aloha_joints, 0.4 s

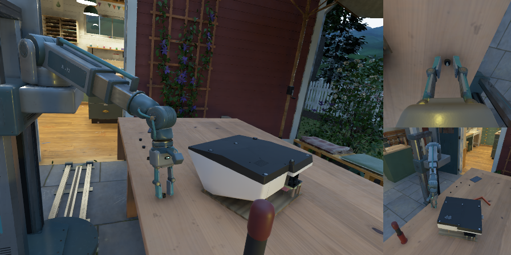R joints 50 75 59 65 -6 -64 -153, 428 -476 781, 6 -21 -98, -96 -27 0, 26. Torso joints 668. Base. Camera 263 -1073 1163, 35 90 -26, 94 -34 10
[0.865, 1.302, 0.059, 0.065, -0.104, -1.109, -2.668, 0.27, 0.668, 0.000, 0.000, 0.000]

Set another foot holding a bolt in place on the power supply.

[0.840, 1.270, 0.046, 0.052, -0.193, -0.951, -2.591, 0.27, 0.668, 0.000, 0.000, 0.000]
